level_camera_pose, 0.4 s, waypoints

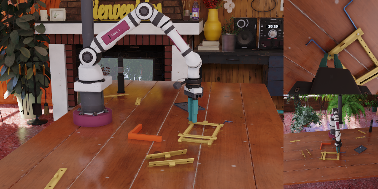R 207 485 1615, 0 100 0, 40 0 -92, 20. Camera 514, 0 23 97, 100 1 0
R552621654500600500540500408020

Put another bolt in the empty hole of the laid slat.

R552621654500600500535500406020
